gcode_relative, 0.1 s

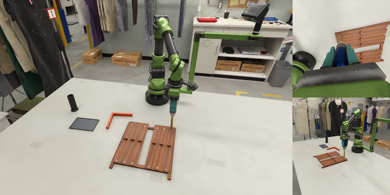R 307 138 179, 1 2 -100, 100 1 1, 34. Camera 987 174 691, -80 -21 -56, -24 97 -2

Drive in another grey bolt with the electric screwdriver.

G91 G1 X-1.7 Y-0.6 Z-1.1 A0.0 B0.0 C0.0 S24.1
